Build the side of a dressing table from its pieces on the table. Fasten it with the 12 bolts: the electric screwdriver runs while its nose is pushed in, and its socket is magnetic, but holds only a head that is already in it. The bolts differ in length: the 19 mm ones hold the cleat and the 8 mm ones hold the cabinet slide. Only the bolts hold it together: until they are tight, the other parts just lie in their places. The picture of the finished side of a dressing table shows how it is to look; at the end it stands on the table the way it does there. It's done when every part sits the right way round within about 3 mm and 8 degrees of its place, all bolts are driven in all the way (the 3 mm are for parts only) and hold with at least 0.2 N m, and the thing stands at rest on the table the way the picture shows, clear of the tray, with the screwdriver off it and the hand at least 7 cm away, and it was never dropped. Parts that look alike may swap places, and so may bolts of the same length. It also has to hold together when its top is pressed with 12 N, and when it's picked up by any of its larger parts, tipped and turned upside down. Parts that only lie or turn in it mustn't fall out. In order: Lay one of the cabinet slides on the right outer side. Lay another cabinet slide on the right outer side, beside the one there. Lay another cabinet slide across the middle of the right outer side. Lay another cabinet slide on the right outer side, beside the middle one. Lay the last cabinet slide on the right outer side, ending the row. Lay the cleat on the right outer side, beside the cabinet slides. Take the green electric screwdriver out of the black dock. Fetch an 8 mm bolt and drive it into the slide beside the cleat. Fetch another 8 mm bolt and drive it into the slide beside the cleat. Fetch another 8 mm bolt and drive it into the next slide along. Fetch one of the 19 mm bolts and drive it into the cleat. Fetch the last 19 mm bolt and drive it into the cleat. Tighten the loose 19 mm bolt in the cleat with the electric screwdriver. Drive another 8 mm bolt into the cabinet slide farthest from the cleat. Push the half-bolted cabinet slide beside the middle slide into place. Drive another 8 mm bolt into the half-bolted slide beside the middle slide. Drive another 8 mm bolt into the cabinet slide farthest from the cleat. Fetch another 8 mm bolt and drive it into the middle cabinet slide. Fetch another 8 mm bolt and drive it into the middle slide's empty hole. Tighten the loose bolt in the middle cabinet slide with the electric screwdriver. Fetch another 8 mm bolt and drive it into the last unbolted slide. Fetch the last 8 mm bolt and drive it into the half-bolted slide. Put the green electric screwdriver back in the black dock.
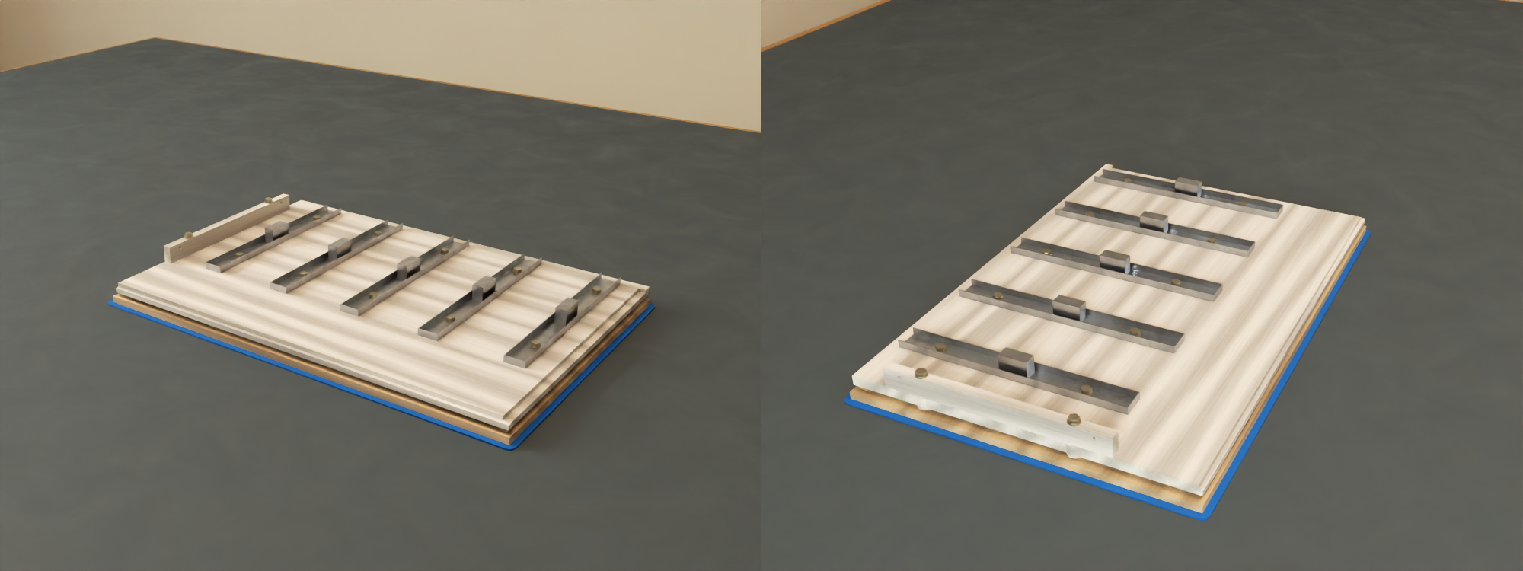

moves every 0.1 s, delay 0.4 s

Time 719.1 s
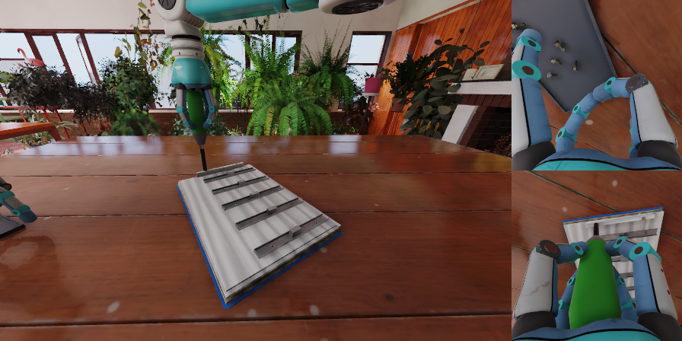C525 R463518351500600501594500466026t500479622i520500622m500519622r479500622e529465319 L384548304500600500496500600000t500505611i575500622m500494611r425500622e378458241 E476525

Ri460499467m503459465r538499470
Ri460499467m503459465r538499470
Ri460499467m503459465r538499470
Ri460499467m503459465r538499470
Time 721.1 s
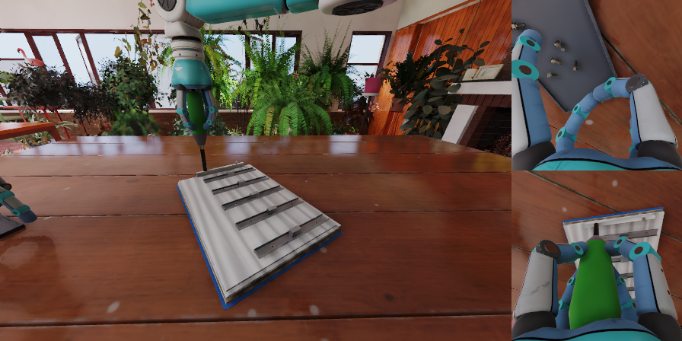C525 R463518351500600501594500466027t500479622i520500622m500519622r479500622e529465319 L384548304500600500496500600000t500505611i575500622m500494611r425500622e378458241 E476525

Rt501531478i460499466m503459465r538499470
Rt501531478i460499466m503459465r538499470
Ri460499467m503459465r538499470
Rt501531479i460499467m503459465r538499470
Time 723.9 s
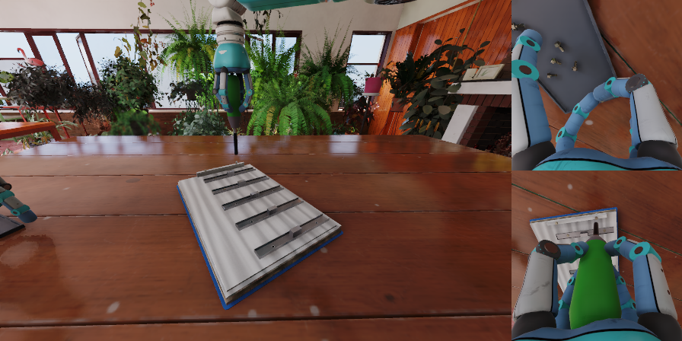C525 R483510362500600501594500466027t500479622i520500622m500519622r479500622e546461325 L384548304500600500496500600000t500505611i575500622m500494611r425500622e378458241 E476525

Rt501531478i460498466m503460465r538498470
Rt501531478i460498466m503460465r538498470
Rt501531478i460498466m503460465r538498470
Rt501531478i460498466m503460465r538498470 Lt500494495
Rt501531478i460498466m503460465r538498470
Rt501531478i460498466m503460465r538498470
Rt501531478i460498466m503460465r538498470
Rt501531478i460498466m503460465r538498470
Rt501531478i460498466m503460465r538498470
Rt501531478i460498466m503460465r538498470
Rt501531478i460498466m503460465r538498470
Rt501531478i460498466m503460465r538498470
Rt501531478i460498466m503460465r538498470
Rt501531478i460498466m503460465r538498470
Rt501531478i460498466m503460465r538498470
Rt501531478i460498466m503460465r538498470
Rt501531478i460498466m503460465r538498470
Rt501531478i460498466m503460465r538498470
Ri460498466m503460465r538498470
Ri460498466m503460465r538498470
Ri460498466m503460465r538498470
Ri460498466m503460465r538498470
Ri460498466m503460465r538498470 Lm500511491
Ri460498466m503460465r538498470
Ri460498466m503460465r538498470
Ri460498466m503460465r538498470
Ri460498466m503460465r538498470
R500500499i460498466m503460465r538498470
R499506501i460498466m503460465r538498470
R499509502i460498466m503460465r538498470
R499508501i460498466m503460465r539498470
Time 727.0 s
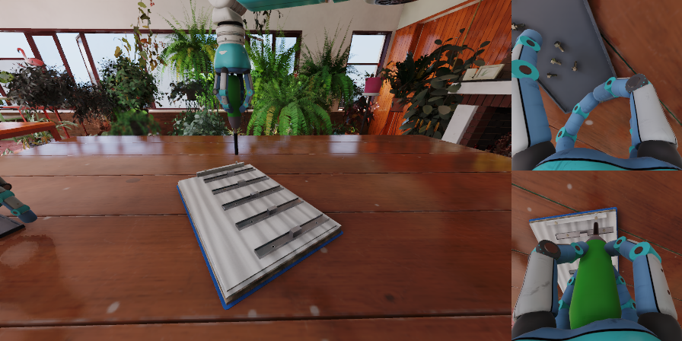C525 R483510362500600501594500466027t500479622i520500622m500519622r479500622e546461325 L384548304500600500496500600000t500505611i575500622m500494611r425500622e378458241 E476525

R500506500i460498466m503460465r539498470
R501504500i460498466m503460465r538498469
R501502500i460498466m503460465r538498469
Ri460498466m503460465r538498470
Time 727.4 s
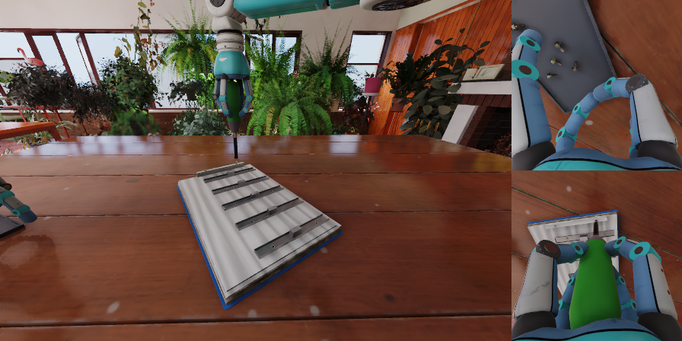C525 R483513363500600501594500466027t500479622i520500622m500519622r479500622e545462325 L384548304500600500496500600000t500505611i575500622m500494611r425500622e378458241 E476525

Rt501531479i460498466m503460465r538498470
Rt501531479i460498466m503460465r538498470
Rt501531479i460498467m503460466r538498470
Ri460498467m503460466r538498470
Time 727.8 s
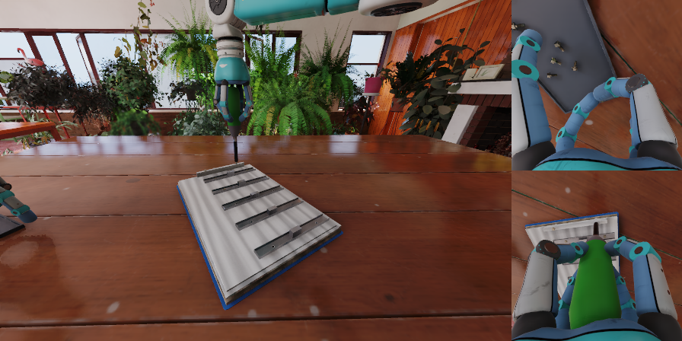C525 R483516363500600501594500466027t500479622i520500622m500519622r479500622e545464325 L384548304500600500496500600000t500505611i575500622m500494611r425500622e378458241 E476525

Ri460498466m503460465r538498470
Ri460498466m503460465r538498470
R500500499i460498466m503460465r538498470
R500501499i460498466m503460466r538498470
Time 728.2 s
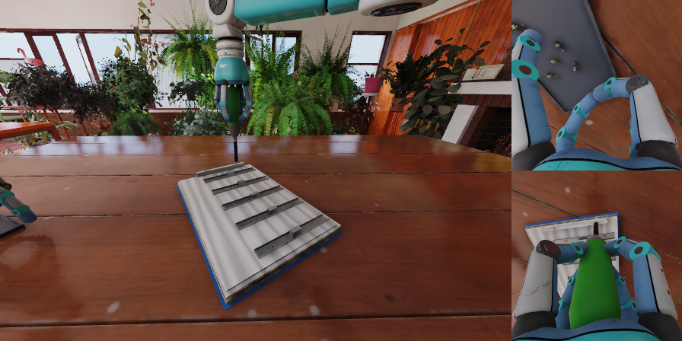C525 R483516363500600501594500466027t500479622i520500622m500519622r479500622e545464325 L384548304500600500496500600000t500505611i575500622m500494611r425500622e378458241 E476525

R501502499i460498466m503460465r538498470
Rt501531478i460498466m503460465r538498470
Rt501531479i460498466m503460466r538498470
Rt501531479i460498466m503460466r538498470
